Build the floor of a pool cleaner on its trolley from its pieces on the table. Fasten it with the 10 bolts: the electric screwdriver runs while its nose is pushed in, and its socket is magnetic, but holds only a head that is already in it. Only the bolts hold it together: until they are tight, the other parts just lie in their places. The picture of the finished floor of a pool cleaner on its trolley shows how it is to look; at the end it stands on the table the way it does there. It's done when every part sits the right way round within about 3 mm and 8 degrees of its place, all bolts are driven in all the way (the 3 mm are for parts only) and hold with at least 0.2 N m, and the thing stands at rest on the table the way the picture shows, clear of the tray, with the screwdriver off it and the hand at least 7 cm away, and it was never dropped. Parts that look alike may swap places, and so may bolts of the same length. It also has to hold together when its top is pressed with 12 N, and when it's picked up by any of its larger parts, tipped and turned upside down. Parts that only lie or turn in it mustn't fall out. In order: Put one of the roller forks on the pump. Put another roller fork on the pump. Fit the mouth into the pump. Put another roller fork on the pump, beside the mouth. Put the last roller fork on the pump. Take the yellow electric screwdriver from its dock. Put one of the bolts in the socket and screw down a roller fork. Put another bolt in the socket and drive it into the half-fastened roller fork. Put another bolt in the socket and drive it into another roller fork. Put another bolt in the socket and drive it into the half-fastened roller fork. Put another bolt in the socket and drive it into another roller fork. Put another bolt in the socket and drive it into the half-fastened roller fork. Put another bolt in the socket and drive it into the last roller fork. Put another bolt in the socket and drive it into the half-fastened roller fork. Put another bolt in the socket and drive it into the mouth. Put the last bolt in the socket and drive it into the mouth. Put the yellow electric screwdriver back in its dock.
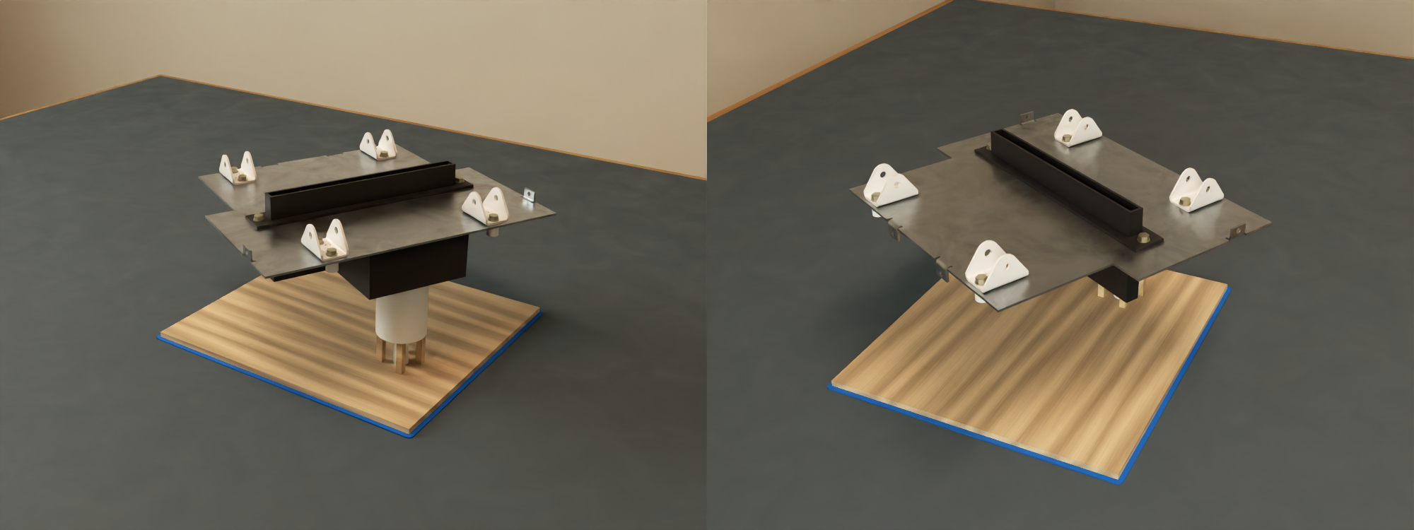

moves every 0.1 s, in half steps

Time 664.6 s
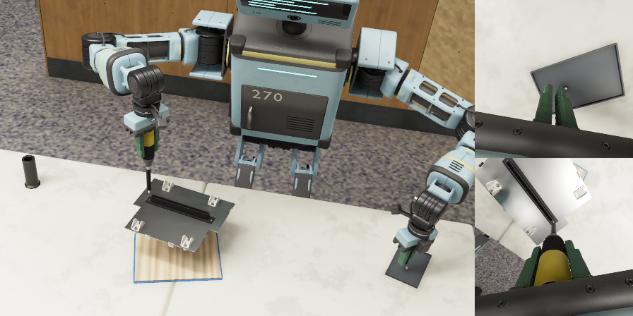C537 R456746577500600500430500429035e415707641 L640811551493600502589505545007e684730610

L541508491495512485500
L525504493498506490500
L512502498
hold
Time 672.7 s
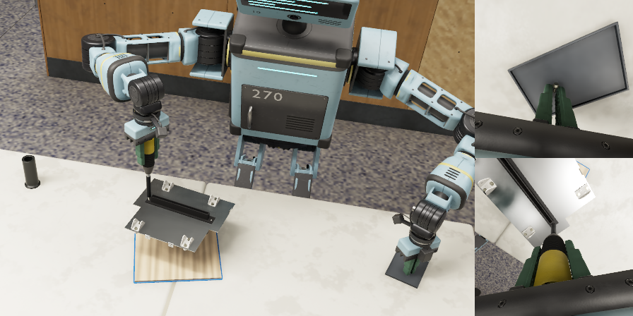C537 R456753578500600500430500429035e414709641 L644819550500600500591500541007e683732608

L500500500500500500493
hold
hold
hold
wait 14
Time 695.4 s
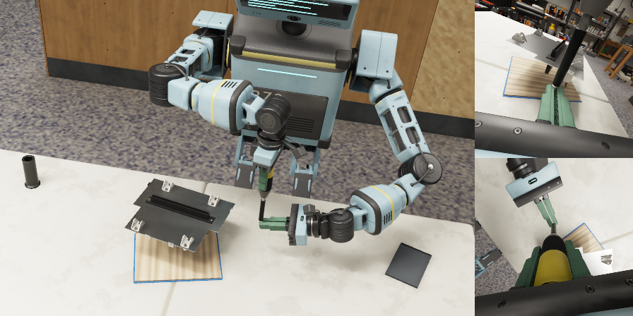C537 R534750557500600501465501406035e468703594 L534786558404520518515487598003e648762593

R500502498498436500500 L500498500495500505500
R500500498498436500500 L500500500494500503500
R500500500498436500500 L500500500492500503500
R500500500498438500500 L500500500492502503500
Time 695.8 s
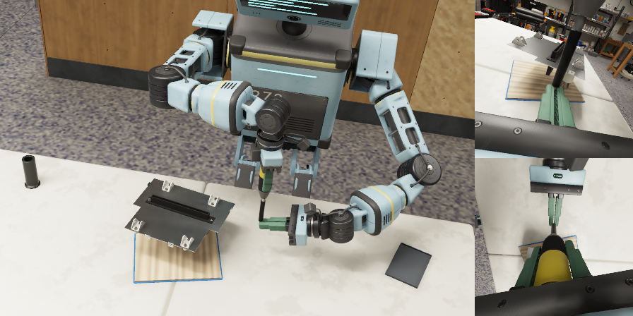C537 R534751557500600501513501401035e467704594 L534786557403519517516493599003e648763594

R500500500498440500500 L500500502494500503500
R502500498498456500500 L500498500492500503500
L500498500492500503500
R502500500498496500500 L500498500
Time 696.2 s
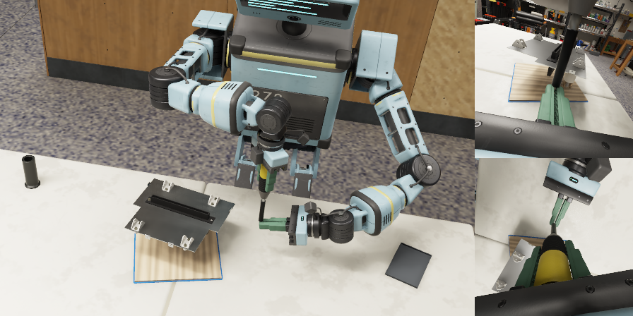C537 R534751557500600501543501410035e468705594 L534786557403518516516498599003e648764595

hold
hold
hold
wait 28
L500500500500500502515
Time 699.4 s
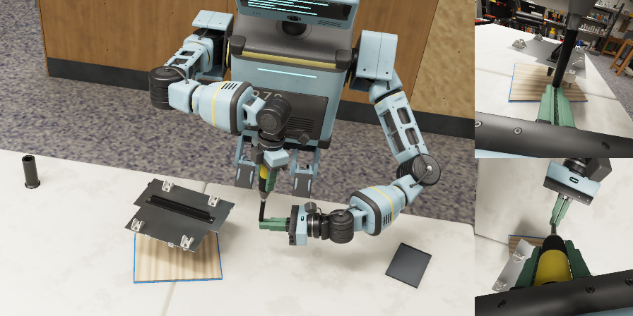C537 R535751557500600501543501410035e468705594 L534786557403518516516499599003e648764595

L500500500500500502507
hold
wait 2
R500496500
R500494500
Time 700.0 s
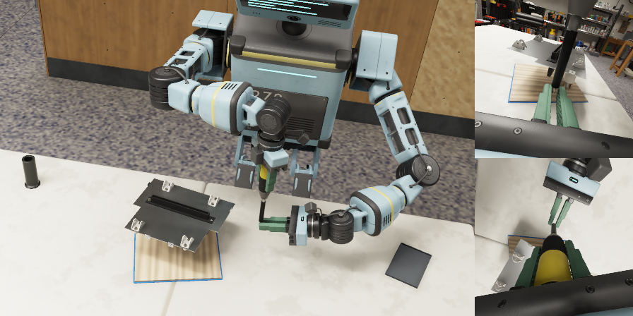C537 R535751557500600500543500410035e468705594 L534786557403517516516499599009e648765595

R496486501
R492476501
R474470503 L500498502
R454470504 L502494502
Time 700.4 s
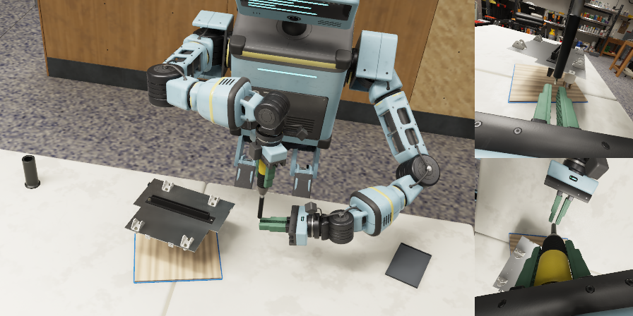C537 R532747557500600500543500410035e466703595 L534786557403517516516499599009e648765596

R434474506 L512482500
R424478507 L522466498
R418486508 L536444496
R414492507e435496536 L548428494
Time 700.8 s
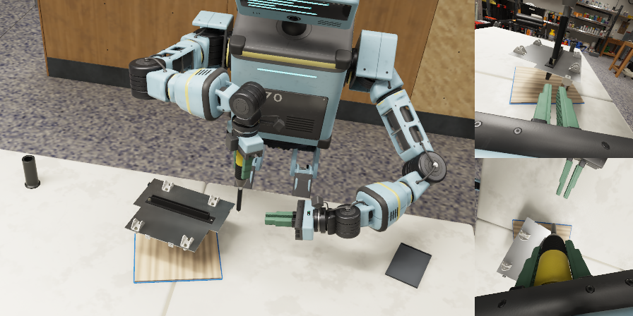C537 R519743558500600500543500410035e453702600 L538781557403517516516499599009e653761595

R422504508 L553420491
R438512507 L553420489
R458518505 L553424491500502500500
R476514502 L555418490
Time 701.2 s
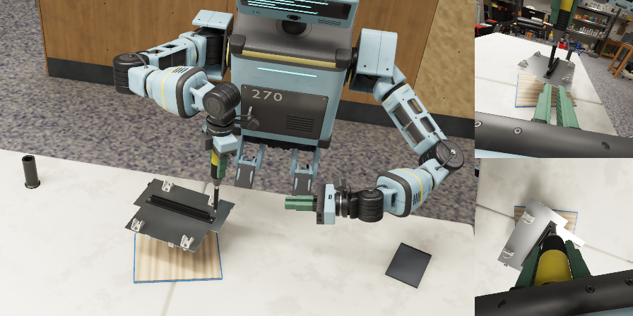C537 R502745560500600500543500410035e442704607 L550761555403517516516499599009e663751596

R490508502 L551426491
L543438492
L530456495e521472502
L518472497
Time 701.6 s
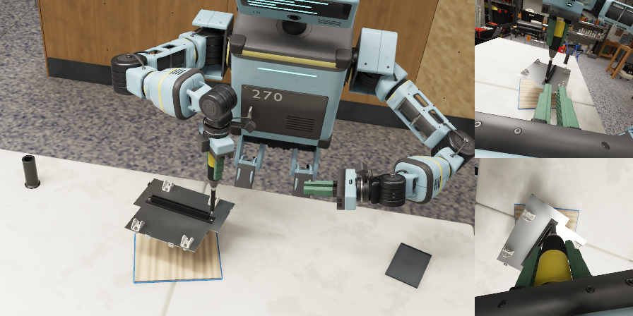C537 R501747560500600500543500410035e441704607 L560748553403517516516499599009e669743597

L508488499
hold
L502498500
hold
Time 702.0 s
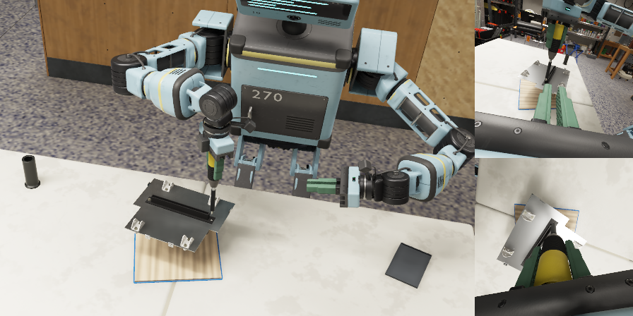C537 R501747560500600500543500410035e441704607 L561746553403517516516499599009e670742597

L500500500
hold
hold
hold
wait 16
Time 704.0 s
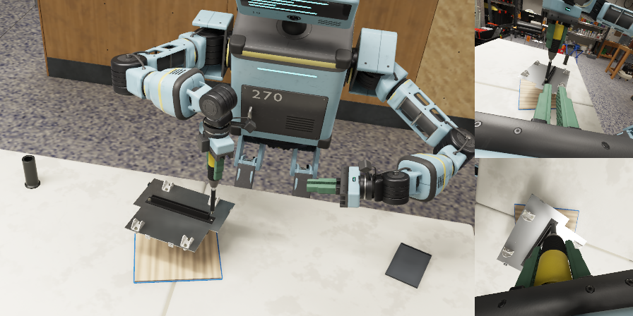C537 R501747560500600500543500410035e441704607 L561746553403517516516499599009e670742597

hold
hold
hold
hold
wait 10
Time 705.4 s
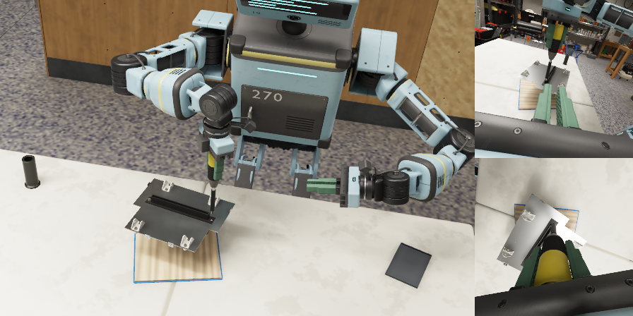C537 R501747560500600500543500410035e441704607 L561746553403517516516499599009e670742597

hold
hold
hold
hold
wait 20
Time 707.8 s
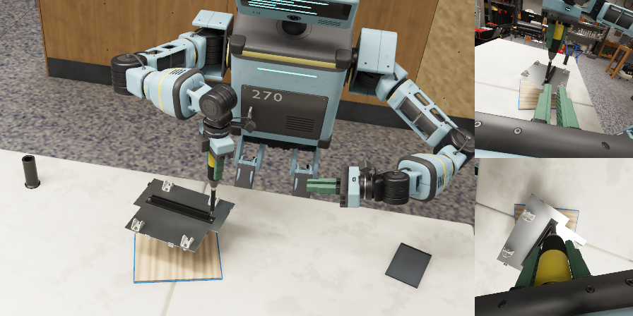C537 R501747560500600500543500410035e441704607 L561746553403517516516499599009e670742597

R500502500
R500510500
R500520500
R500520500
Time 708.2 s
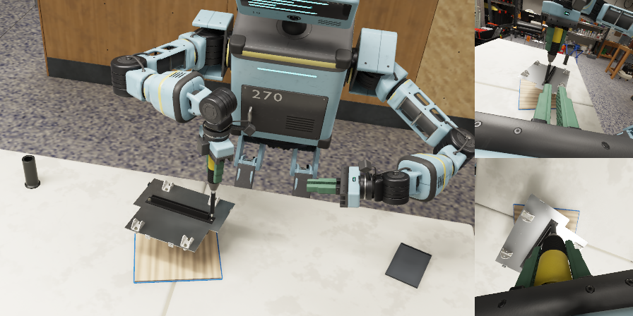C537 R501750560500600500543500410035e441706607 L561746553403517516516499599009e670742597

R500518500
R500512500
R500508500
R500504500
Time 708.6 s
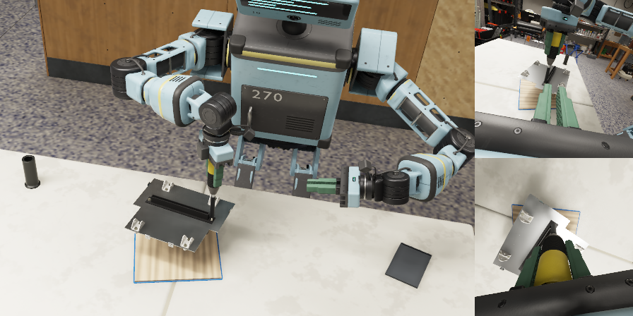C537 R501752560500600500543500410035e441707607 L561746553403517516516499599009e670742597

R500504500
R500506500
hold
R500506500
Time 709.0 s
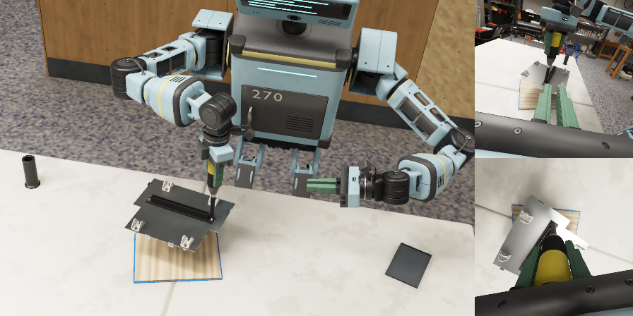C537 R501753560500600500543500410035e441708607 L561746553403517516516499599009e670742597

L500500500
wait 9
R498504498
R496502499
R494502499
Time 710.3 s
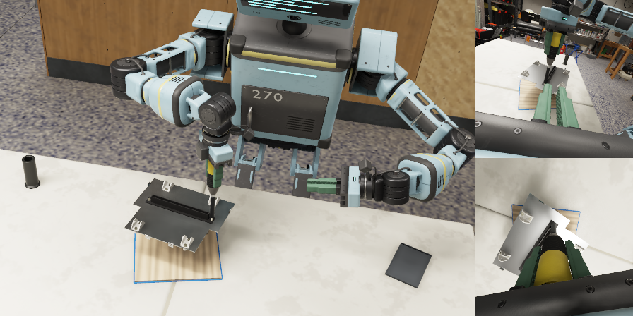C537 R501753560500600500543500410035e441708607 L561746553403517516516499599009e670742597

hold
R500502500
R504500499
hold
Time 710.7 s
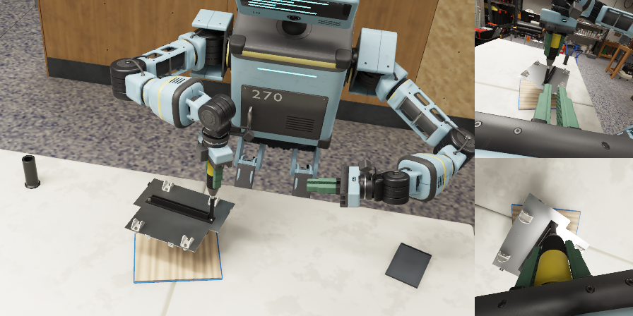C537 R501754560500600500543500410035e441708607 L561746553403517516516499599009e670742597

hold
R500498500
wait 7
R500500500
R500506500
R500510500
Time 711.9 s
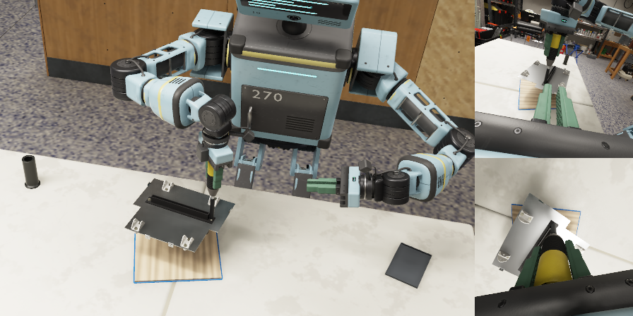C537 R501754560500600500543500410035e441708607 L561746553403517516516499599009e670742597

R500510500
R500512500
R500512500
R500512500
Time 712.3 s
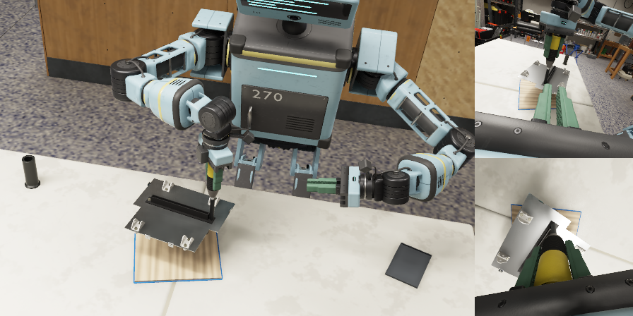C537 R501755560500600500543500410035e441709607 L561746553403517516516499599009e670742597

hold
R500510498
hold
R500510500
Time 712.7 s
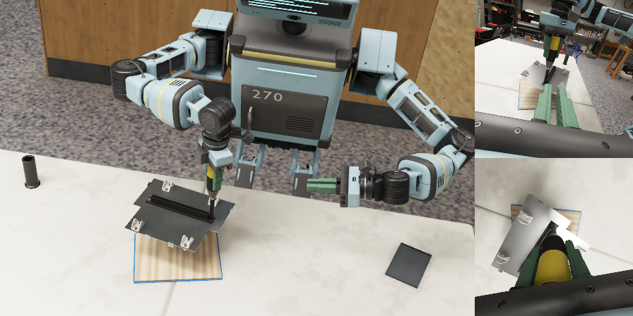C537 R501756560500600500543500410035e441709607 L561746553403517516516499599009e670742597

R500510500
R498510500
hold
R500510498
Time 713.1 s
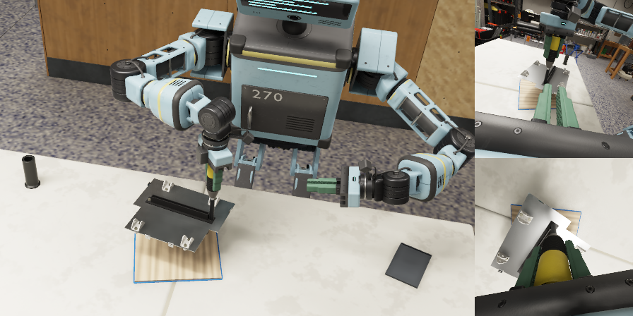C537 R501756560500600500543500410035e441709607 L561746553403517516516499599009e670742597

hold
R500510500
R500510500
hold
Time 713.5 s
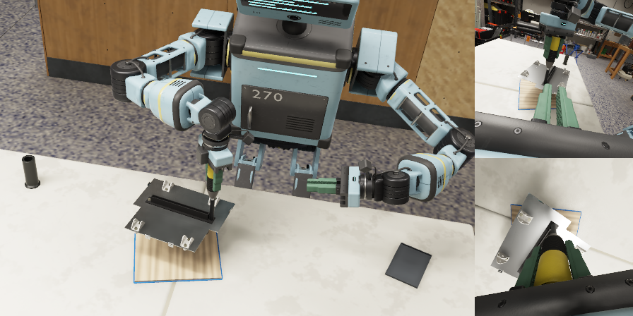C537 R501756560500600500543500410035e441709607 L561746553403517516516499599009e670742597

R500510498
hold
hold
R500512500
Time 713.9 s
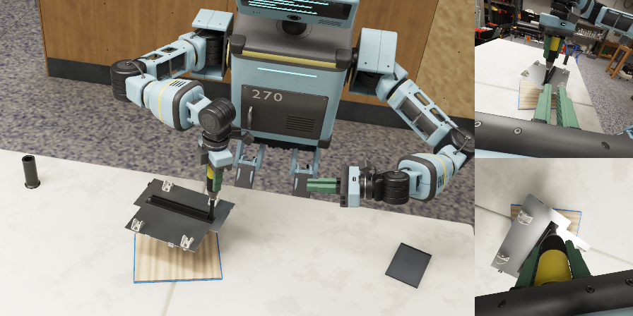C537 R501756560500600501543500410035e441709607 L561746553403517516516499599009e670742597

hold
hold
hold
hold
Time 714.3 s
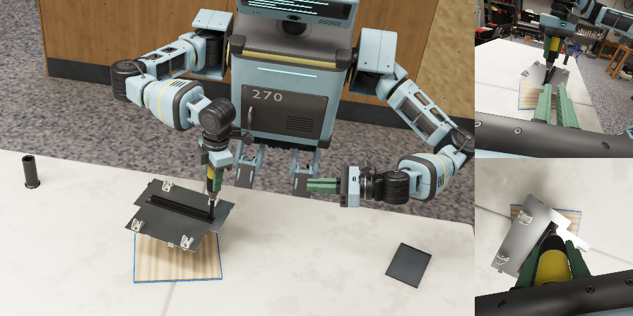C537 R501756560500600500543500410035e441710607 L561746553403517516516499599009e670742597

hold
hold
hold
hold
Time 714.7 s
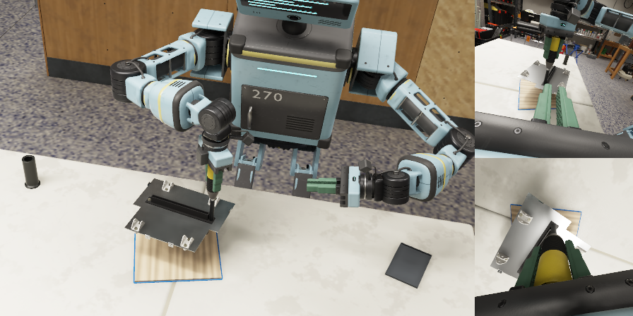C537 R501756560500600500543500410035e441710607 L561746553403517516516499599009e670742597

hold
hold
hold
hold
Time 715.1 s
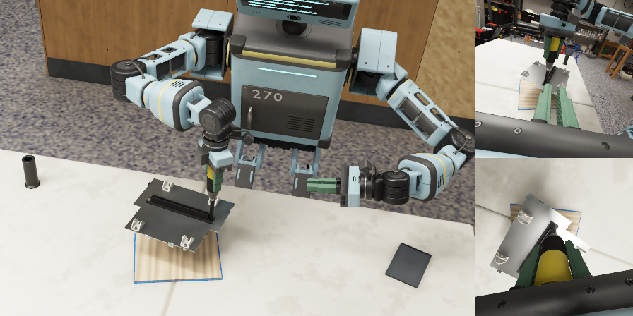C537 R501756560500600500544500410035e441710607 L561746553403517516516499599009e670742597

hold
hold
hold
hold
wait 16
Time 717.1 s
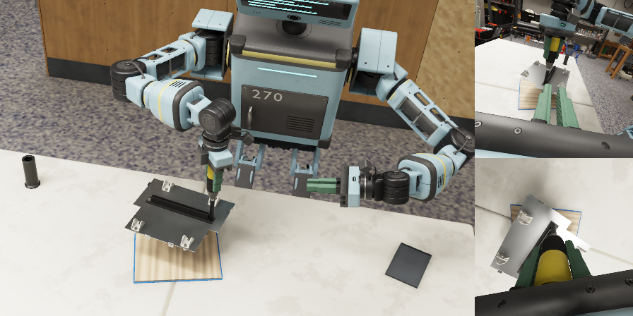C537 R501756560500600500543500410035e441710607 L561746553403517516516499599009e670742597

hold
hold
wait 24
R500506500
R500504500
